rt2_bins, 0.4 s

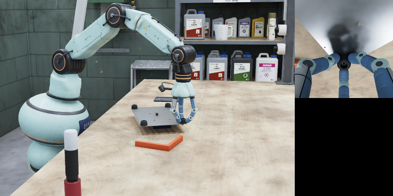R 526 -268 817, -1 -1 -100, 70 71 -1, 20, tips 0 -17 147, 15 9 146, -17 10 146. Base. Camera 684 -1849 1244, -18 96 -21, 98 18 -1

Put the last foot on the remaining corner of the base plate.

0 128 128 128 128 128 128 192 129 114 130 139 135 131 114 137 131 128 128 128
